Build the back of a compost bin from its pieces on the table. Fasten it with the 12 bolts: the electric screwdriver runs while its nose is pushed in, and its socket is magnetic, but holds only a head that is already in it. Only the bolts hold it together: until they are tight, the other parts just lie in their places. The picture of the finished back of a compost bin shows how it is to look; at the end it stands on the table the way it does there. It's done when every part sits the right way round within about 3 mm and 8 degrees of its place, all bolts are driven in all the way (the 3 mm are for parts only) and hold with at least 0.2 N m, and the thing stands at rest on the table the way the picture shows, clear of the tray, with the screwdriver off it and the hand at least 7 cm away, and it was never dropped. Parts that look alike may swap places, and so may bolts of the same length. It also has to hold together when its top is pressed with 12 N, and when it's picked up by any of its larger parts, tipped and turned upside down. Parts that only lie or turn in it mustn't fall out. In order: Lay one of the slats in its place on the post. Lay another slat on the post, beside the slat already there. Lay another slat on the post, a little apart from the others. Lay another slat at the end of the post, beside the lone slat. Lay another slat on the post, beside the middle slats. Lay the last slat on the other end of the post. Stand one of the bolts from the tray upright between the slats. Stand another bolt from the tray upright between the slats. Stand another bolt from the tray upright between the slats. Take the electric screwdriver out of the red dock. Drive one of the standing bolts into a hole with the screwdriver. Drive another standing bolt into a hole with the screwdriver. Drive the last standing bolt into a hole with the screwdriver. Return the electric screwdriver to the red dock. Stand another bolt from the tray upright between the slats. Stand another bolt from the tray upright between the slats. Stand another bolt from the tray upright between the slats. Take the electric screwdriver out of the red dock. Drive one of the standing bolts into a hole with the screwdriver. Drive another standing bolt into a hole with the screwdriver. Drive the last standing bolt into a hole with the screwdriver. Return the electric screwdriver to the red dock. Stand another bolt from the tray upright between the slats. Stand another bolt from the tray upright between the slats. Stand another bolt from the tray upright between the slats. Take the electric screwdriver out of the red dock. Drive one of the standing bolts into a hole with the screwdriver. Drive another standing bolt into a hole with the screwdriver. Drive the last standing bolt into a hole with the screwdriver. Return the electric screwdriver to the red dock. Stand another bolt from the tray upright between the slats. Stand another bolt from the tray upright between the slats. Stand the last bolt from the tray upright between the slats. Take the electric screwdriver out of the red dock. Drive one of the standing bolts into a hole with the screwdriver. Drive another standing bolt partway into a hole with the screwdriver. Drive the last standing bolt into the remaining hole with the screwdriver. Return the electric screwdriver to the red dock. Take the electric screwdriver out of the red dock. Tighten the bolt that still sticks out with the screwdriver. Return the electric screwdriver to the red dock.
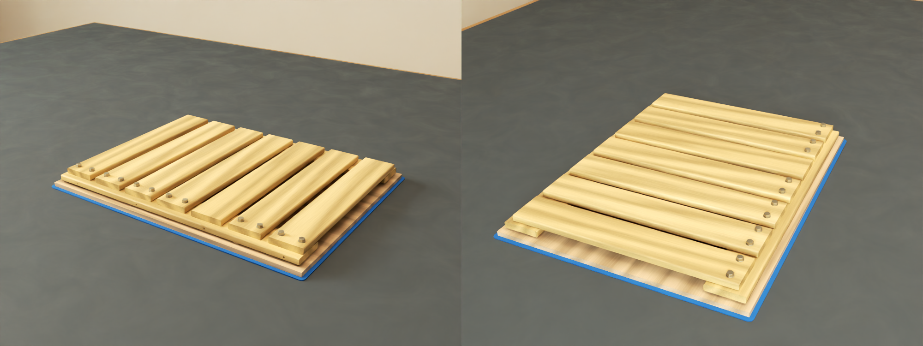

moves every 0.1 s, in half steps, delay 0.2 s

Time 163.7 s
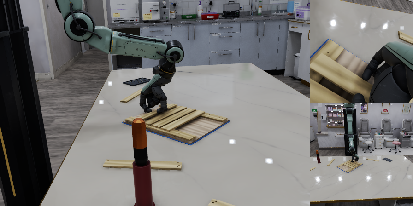C519 R493608539510597478428522565018t523530630i523580630m508555576r487552567e433519525

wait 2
Ri501494498
Rt500506498i501495499
Rt500502499i500498499
Rt500499500i500501500
hold
Rt500499500i500501500
Rt500498500i500502500
hold
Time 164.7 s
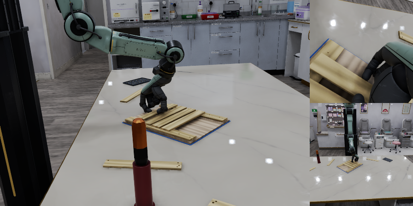C519 R493608539510597478428522565019t523529630i523581630m508555576r487552567e433519525

Rt500498500i500502500m500500501r500500501
Ri500502501m500499506r500498505
R503496498t500497499i499505500m500499507r500499506
R505492496t499500499i499502500m500500507r500499506
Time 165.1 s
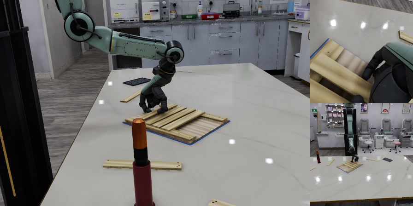C519 R493608539510597478428522565023t523527630i523583630m508554577r487551569e433519525

R506494495t499497499i499504500m500500507r500499506
R506496495t499497500i499504501m500499506r500499505
R506498495m500499505r500498505
R505500496i500502500r500499503
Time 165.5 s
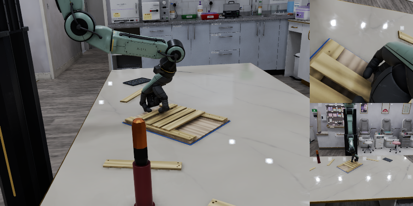C519 R494607538510597478428522565027t522524629i522588630m508553587r487549577e434518525

R503500498
R503500498
hold
R499498498
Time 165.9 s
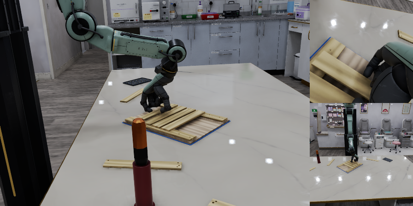C519 R495607537510597478428522565030t522523629i522590630m508553589r487548580e435518525

R495494504
R490490507
R486486508
R482484506
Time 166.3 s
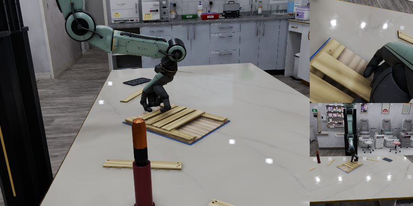C519 R494606538510597478428522565030t522523629i522590630m508553589r487548580e433519525

R482478499
R484474495
R491482494
hold
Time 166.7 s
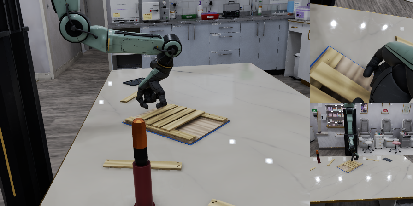C519 R490601538510597478428522565030t522523629i522590630m508553590r487548580e428520524

hold
hold
hold
hold
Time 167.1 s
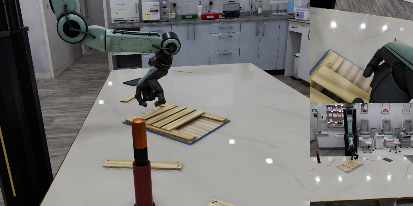C519 R490600537510597478428522565030t522523629i522590630m508553590r487548580e427520524

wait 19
R499500498
R493504485504500499500
R486510468508500497500
R477512457510500497500
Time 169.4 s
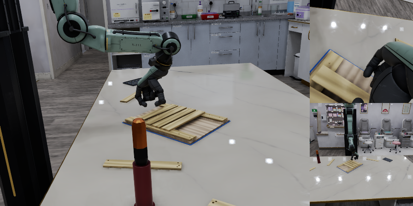C519 R490600537510597479428522565030t522523629i522590630m508553590r487548580e426520524

R473514455510498497500
R482514466506498498500
R491514482502500499500
R498514494
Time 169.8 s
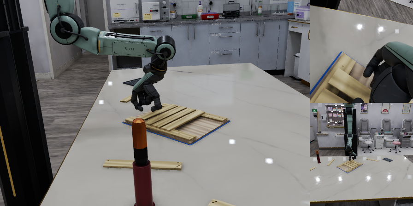C519 R485603528512598487428518567030t522523629i522590630m508553590r487548580e421520522

R500514500
R502510499
R502508499
R502504499
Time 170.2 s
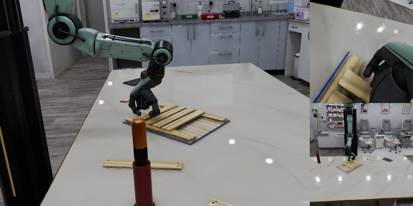C519 R484606527513598487428518567030t522523629i522590630m508553590r487548580e421520522

R503502498
R503500498
R503500498
R503498498
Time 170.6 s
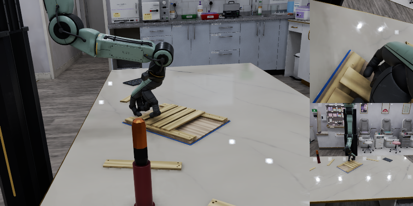C519 R485607526513598487428518567030t522523629i522590630m508553590r487548580e422520522

R502498496
R500494497
R500488500
R502486506503500500500
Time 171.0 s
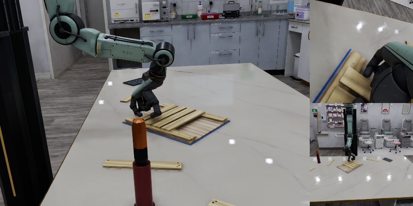C519 R485607526513598487428518567030t522523629i522590630m508553590r487548580e422520522

R507488512505500504500
R517486525508500511500
R523482537512500516500
R523484537514500515500
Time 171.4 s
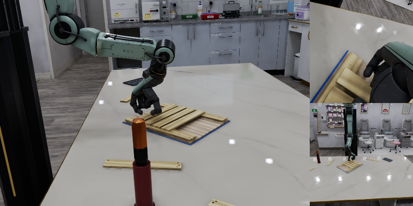C519 R486604528511599489427515567030t522523629i522590630m508553590r487548580e426520522

R519488531511500512500
R511492517508500507500
hold
hold
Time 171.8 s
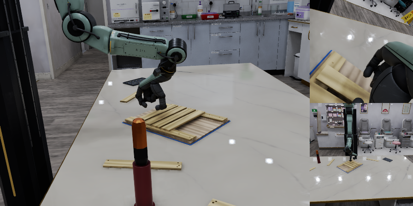C519 R491601536501600498426502568030t522523629i522590630m508553590r487549580e435518522

hold
hold
hold
hold
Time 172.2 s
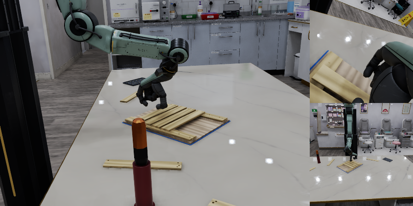C519 R491601536500600499426501568030t522523629i522590630m508553590r487549580e435518522

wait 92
R500496500
R500482503
R496474511
R490478533500496500500
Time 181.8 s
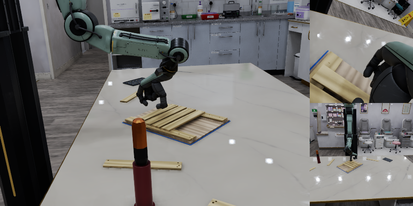C519 R491599536500600499426501568030t522523629i522590630m508553590r487548580e434518522

R481486557500492500500
R472494582500490500500
R466498594501488502500
R465500597501488502500
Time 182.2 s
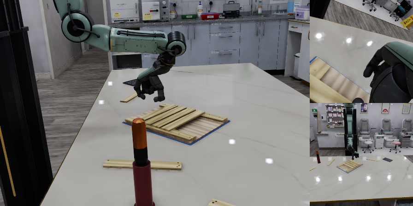C519 R487596548501600498423502564030t522523629i522590630m508553590r487548580e431519524

R467502598501488502500
R468502600503488500500
R471502600503490500500
R474500598503490500500
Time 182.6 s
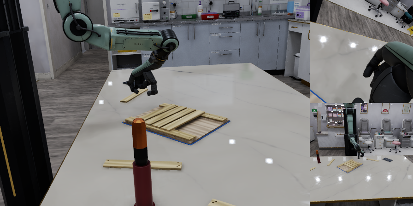C519 R479596570500600497417502556030t522523629i522590630m508553590r487549580e430519529

R473500596503488500500
R468504597503488500500
R466512594503488500500
R469520591503490500500
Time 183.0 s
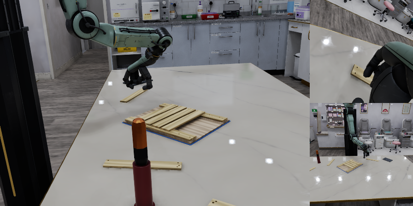C519 R473597592501600497412502548030t522523629i522590630m508553590r487549580e434518537

R475522579504492502500
R482518559504492502500
R488512534
R495506514
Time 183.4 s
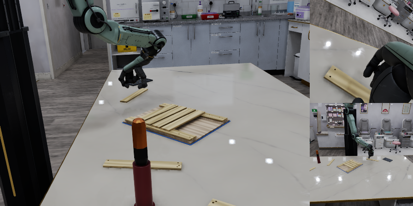C519 R467601609500600498409501541030t522523629i522590630m508553590r487549580e439514547

hold
hold
R500500500
hold
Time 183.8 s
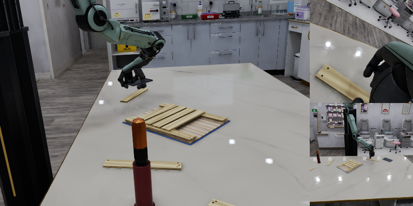C519 R466602611500600499409501541030t522523629i522590630m508553590r487549580e439514548

hold
hold
hold
hold
hold
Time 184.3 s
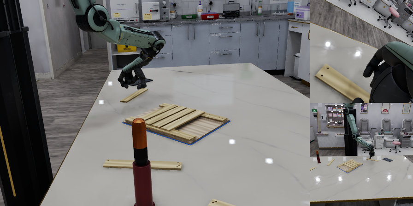C519 R466602611500600499409501541030t522523629i522590630m508553590r487549580e439514548

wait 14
R500506503i500499500
R498516511
R499526518500502500500
R501534522t500504499i500497499m500500499r500500499
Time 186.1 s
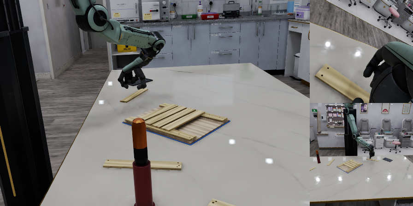C519 R466603611500600499409501541029t522523629i522590630m508553590r487549580e440513550

R502534516t501507498i501493498m500499496r500500496
R502530509t501509498i501492498
R501522502502502499500t500498501i499502501m500500501r500500501
R500514500i499505502
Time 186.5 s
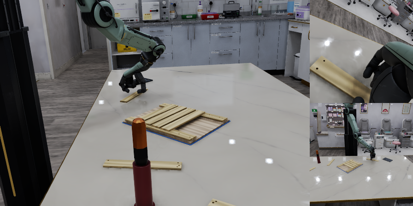C519 R466610615500600498409500542022t522527628i523585629m508552587r487549577e446509556

R500508500r500500503
hold
Ri499503501
Ri499504501
